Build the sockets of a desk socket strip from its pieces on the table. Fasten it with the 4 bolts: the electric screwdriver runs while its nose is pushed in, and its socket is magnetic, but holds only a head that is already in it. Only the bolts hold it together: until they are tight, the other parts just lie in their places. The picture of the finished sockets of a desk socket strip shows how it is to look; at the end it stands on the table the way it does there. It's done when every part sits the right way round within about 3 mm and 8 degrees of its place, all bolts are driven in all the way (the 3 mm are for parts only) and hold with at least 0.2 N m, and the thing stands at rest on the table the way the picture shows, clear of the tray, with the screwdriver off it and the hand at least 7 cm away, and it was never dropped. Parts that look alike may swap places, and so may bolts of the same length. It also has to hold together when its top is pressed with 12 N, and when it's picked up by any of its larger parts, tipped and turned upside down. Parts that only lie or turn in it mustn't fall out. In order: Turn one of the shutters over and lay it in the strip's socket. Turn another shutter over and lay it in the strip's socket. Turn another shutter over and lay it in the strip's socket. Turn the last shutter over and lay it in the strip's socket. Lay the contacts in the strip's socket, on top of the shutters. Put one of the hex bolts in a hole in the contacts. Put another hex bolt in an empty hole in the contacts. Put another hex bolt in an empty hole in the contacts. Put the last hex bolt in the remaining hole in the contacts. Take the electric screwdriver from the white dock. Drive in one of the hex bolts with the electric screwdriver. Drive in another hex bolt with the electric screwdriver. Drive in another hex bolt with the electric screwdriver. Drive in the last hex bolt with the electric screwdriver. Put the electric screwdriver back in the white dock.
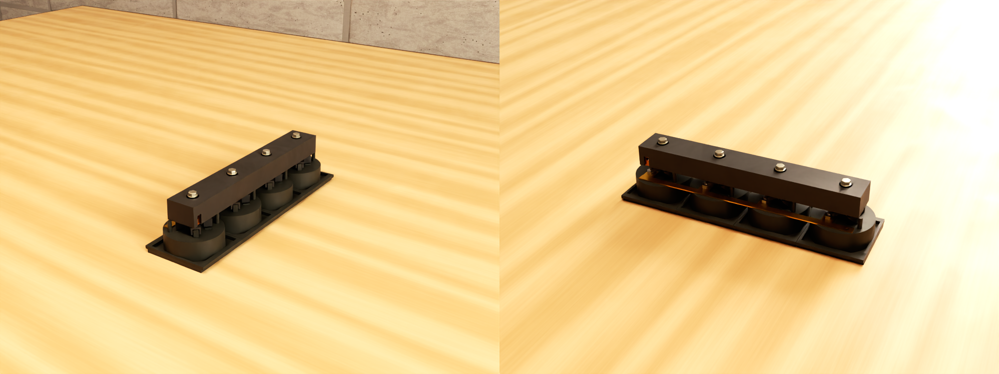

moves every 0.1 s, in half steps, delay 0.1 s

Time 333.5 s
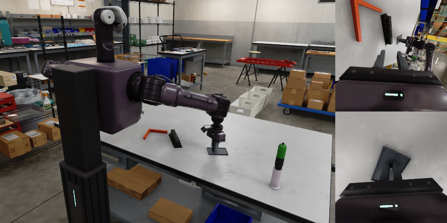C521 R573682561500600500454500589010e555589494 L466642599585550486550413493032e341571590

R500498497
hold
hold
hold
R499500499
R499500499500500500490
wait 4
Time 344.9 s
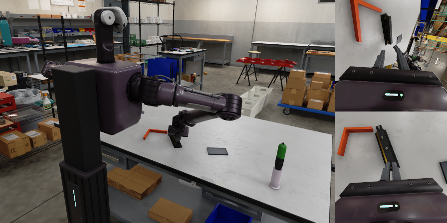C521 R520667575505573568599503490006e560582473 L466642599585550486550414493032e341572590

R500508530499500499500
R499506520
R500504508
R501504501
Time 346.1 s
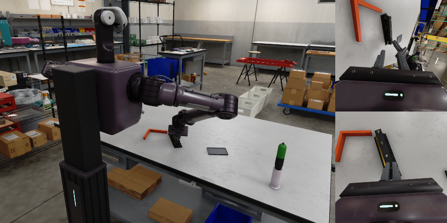C521 R521670581505574567599502490006e560584478 L466642599585550486550413493032e341572590

R499502501
R499500501508500500500
R499500501521500499500
R500498497530500500500
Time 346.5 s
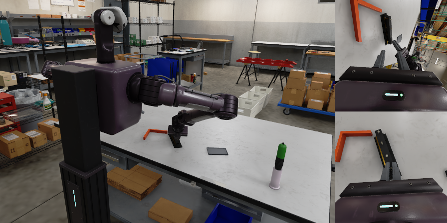C521 R521670581506571571599502490006e559585476 L466642599585550486550413493032e341572590

R500498497533498497500
R500498494533500497500
R500500494531500498500
R499500493530500497500
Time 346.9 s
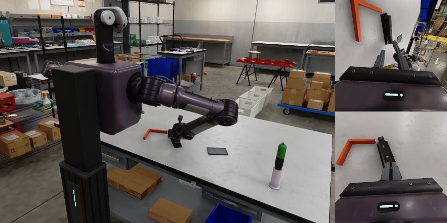C521 R521670581506554584599503491006e558589473 L466642599585550486550414493032e341572590

R500500492530500497500
R499502493523500498500
Re493512510
hold
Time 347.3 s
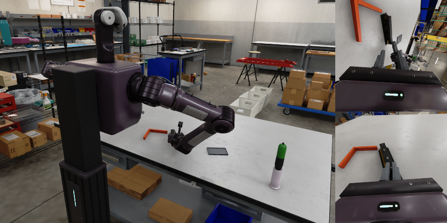C521 R521670580507536593600503491006e556596473 L466642599585550486550414493032e341572590

hold
hold
hold
R500498497
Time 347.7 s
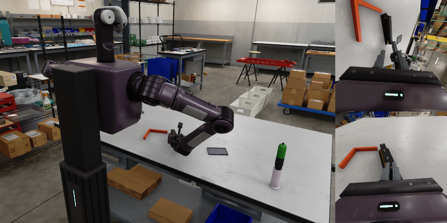C521 R521670580507535593600503491006e556596474 L466642599585550486550413493032e341571590

hold
hold
hold
hold
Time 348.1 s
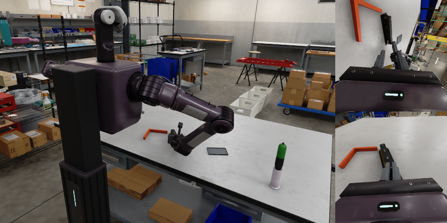C521 R521670580507535593600503491006e556596474 L466642599585550486550413493032e341571590

hold
hold
hold
hold
